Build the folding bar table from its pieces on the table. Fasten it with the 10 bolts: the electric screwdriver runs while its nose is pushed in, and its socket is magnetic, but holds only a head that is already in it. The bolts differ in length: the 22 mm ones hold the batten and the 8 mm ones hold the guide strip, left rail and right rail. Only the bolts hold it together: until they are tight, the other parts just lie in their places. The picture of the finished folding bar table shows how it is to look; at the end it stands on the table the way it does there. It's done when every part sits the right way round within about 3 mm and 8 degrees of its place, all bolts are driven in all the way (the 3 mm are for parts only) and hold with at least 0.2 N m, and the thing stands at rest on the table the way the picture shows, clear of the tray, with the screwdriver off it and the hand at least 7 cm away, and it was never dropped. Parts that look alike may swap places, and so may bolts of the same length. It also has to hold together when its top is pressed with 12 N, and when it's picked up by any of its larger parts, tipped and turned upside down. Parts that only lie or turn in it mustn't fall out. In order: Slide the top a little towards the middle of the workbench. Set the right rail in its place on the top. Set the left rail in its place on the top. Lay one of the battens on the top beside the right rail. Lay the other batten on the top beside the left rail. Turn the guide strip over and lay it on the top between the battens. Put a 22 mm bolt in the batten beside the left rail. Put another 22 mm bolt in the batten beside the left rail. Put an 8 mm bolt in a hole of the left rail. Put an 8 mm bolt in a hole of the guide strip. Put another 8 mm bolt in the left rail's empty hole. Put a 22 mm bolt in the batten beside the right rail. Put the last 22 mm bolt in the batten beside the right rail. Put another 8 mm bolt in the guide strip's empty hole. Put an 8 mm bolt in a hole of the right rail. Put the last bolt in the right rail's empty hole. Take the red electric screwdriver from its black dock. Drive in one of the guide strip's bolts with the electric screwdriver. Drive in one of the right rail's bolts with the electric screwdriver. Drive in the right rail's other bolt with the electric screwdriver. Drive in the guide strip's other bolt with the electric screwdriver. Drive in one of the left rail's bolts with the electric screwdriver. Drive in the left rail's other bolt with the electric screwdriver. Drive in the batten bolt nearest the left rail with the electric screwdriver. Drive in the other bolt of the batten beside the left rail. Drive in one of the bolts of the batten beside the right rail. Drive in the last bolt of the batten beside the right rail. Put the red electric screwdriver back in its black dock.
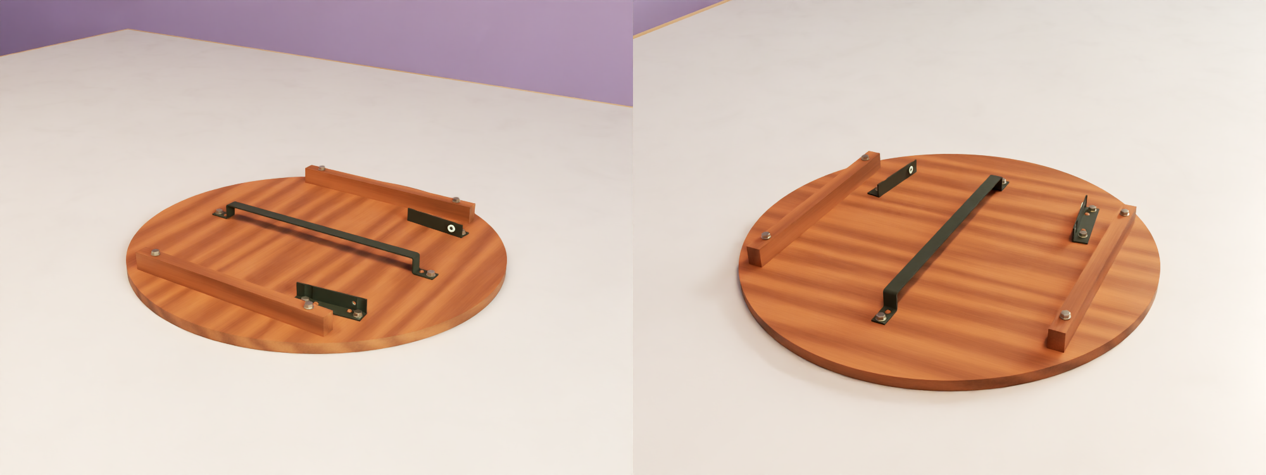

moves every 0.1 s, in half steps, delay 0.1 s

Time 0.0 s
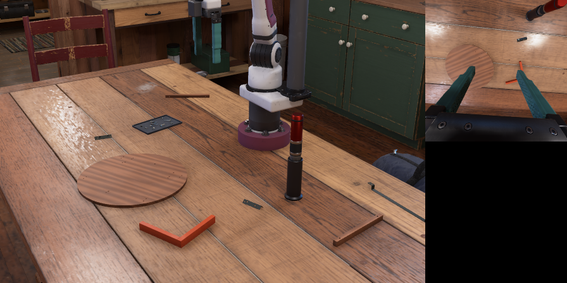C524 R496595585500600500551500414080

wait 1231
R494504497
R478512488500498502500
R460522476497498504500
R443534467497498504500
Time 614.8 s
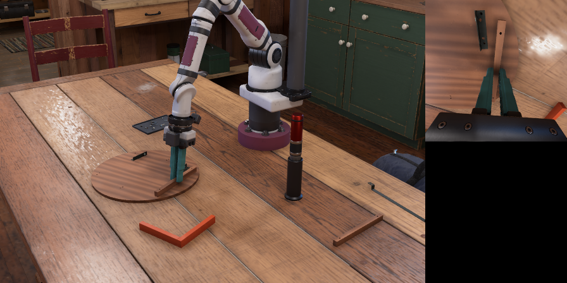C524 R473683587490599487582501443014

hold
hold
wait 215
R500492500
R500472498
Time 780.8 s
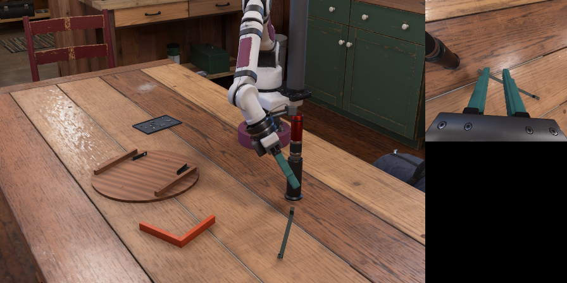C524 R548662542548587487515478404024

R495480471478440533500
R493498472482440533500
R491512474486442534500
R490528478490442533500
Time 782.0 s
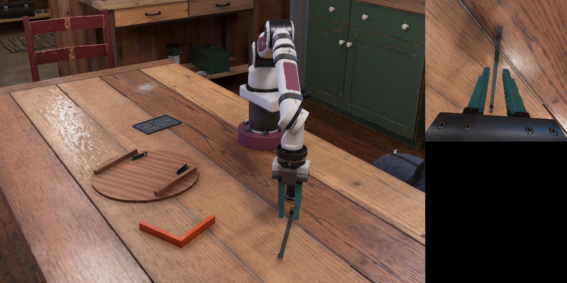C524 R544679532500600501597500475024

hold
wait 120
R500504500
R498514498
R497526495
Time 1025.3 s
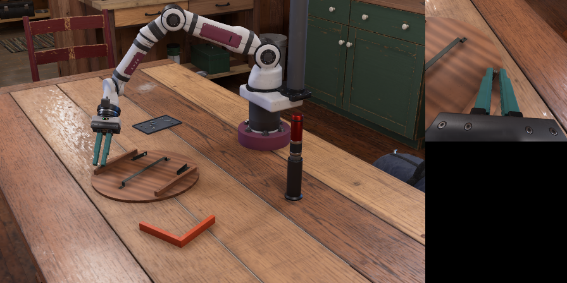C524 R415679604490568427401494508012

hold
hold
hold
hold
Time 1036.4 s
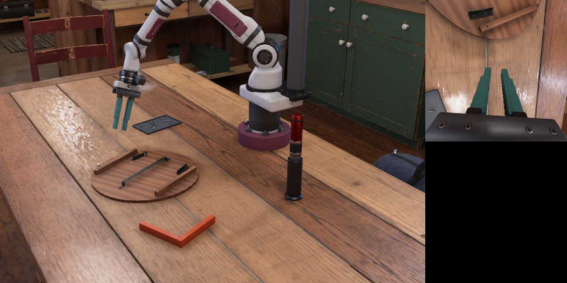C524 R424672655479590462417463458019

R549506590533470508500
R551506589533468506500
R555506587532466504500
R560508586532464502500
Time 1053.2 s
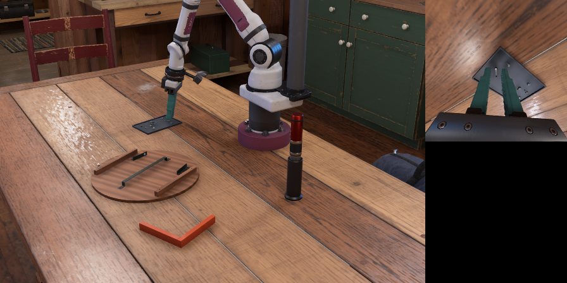C524 R459683703484599504476500403015

R500508502500486500500
R500510500500490500500
R500512500500494500500
R500510500
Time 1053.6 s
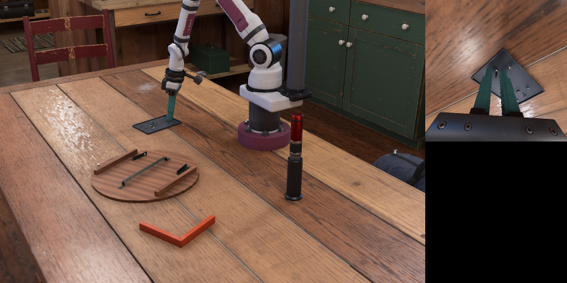C524 R459685704484599502485500401013

R500506500
hold
R500502500
R500502500500500500487
hold
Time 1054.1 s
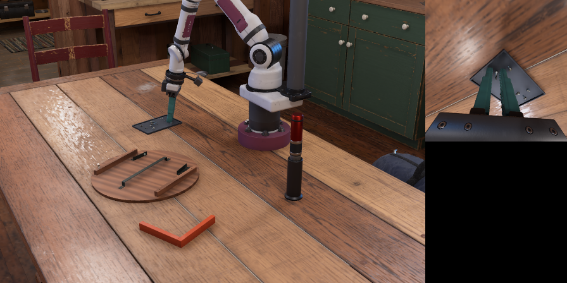C524 R459686704484599502486500401013

hold
hold
hold
hold
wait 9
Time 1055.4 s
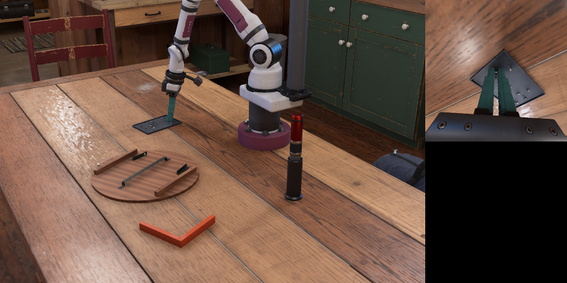C524 R459686704484599502486500401006

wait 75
R500498500
R498482498498502500500
R495462493496504499500
R483458481487510494500
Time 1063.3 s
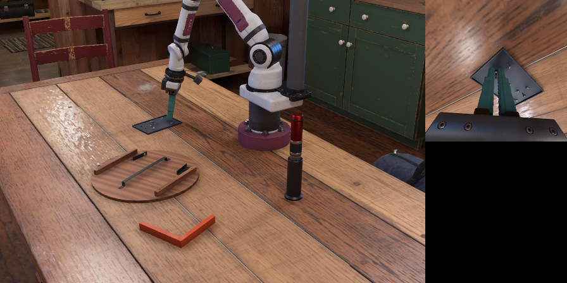C524 R459683703484599502485499401006

R468462464476518486500
R457474443467526478500
R454486429460530474500
R454492416459530470500
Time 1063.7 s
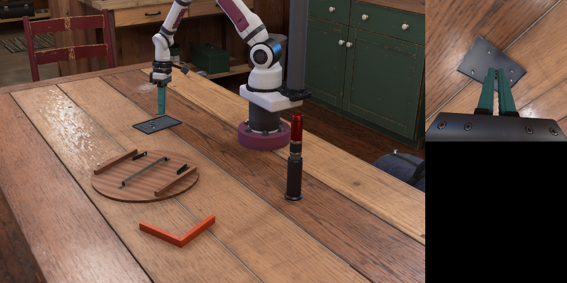C524 R452676694496599485468484406006

R457492411459528468500
R462492410459528466500
R466492408460528462500
R472490409462526461500
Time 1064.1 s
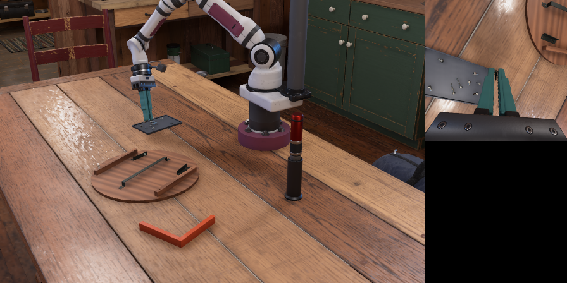C524 R443674674515589456444471423006

R475490412465524459500
R479492413465522455500
R481492413468520453500
R484494418468520452500
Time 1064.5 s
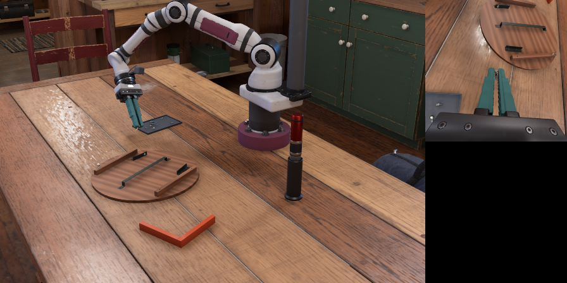C524 R438671655532567433423477440006

R488496421470518450500
R492498423473516448500
R496502430475516449500
R499514451480512462500
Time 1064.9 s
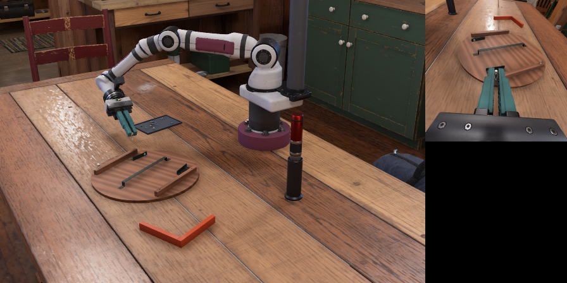C524 R436670639544537418412500453006

R499522471488508477500
R499516486494504489500
R499506496
hold
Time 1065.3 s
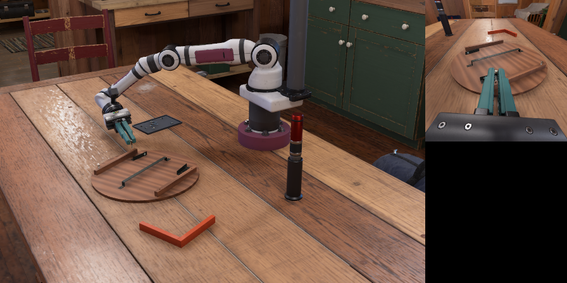C524 R435673633545524414411510456006

hold
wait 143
R500504500499500504500
R502510498498500510500
R502508498498500510500
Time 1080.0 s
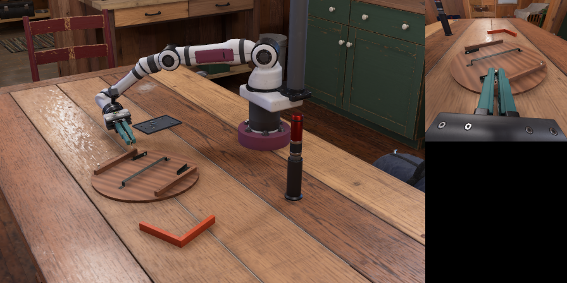C524 R435674633544524414410509456006

hold
hold
hold
hold
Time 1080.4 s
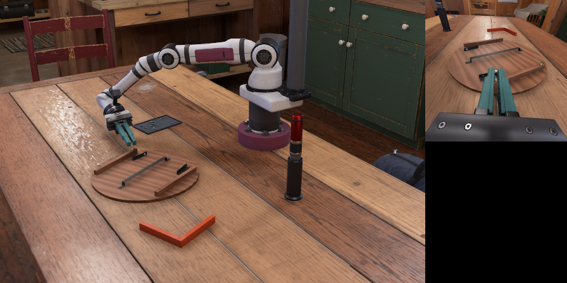C524 R436675633543525413410505456006

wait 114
R498500500503500496500
R498500500503500494500
R500500500
hold
hold
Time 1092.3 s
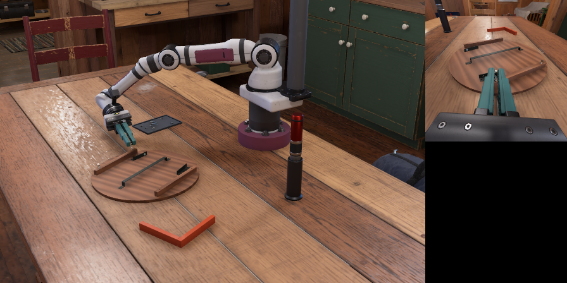C524 R435675633544525414410508457006

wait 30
R500500500500500498500
R500500500499500494500
R500502500499500494500
hold
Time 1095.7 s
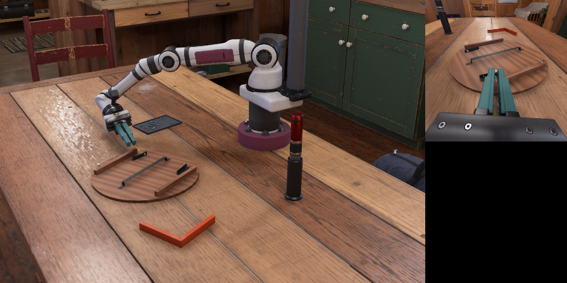C524 R435675633545524414411510456006

hold
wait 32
R500502500
hold
R500502500
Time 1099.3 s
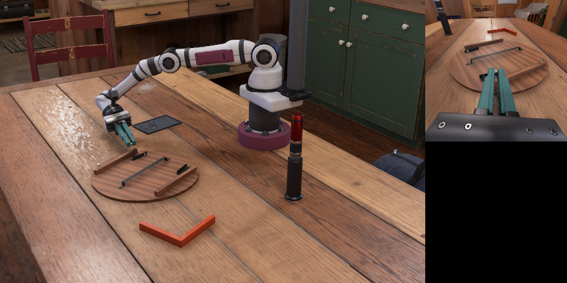C524 R435675633545523414411510456006

R500504500
hold
R500502500
hold
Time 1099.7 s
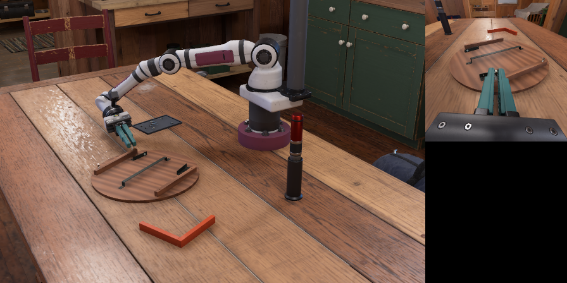C524 R435676633545523414411510456006

R502502500500500502500
R502504500499500504500
R502508500497500508500
R502508500496500509500
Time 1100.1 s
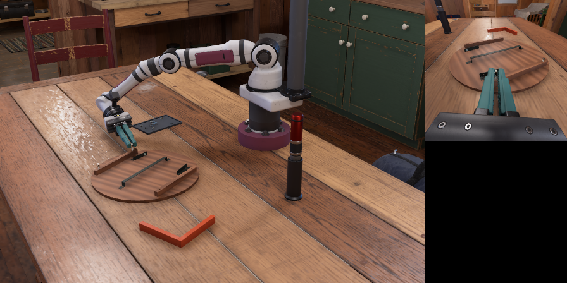C524 R436677633544524414410509457006

R500506500
hold
R500500500
hold
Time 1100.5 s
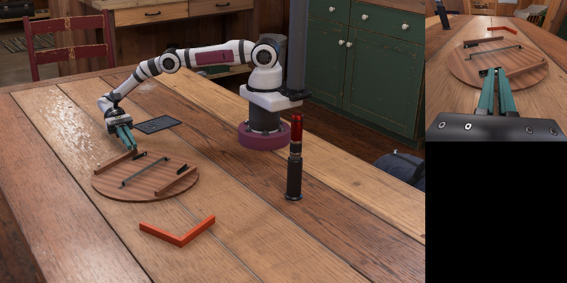C524 R436678633543524413410505456006

hold
hold
hold
hold
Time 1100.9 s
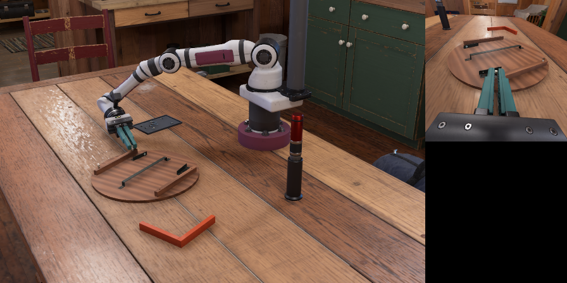C524 R436678633543524413410505456006

hold
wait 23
R500500500500500500515
R500500500500500500506
hold
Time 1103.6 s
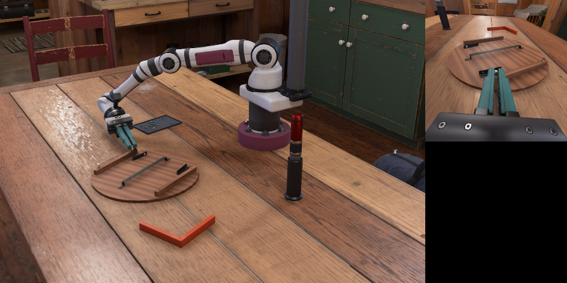C524 R436678633543524413410505456010

hold
hold
hold
hold
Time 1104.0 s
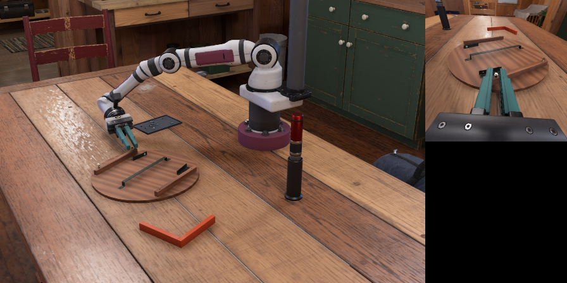C524 R436678633543524413410505456012

hold
hold
hold
hold
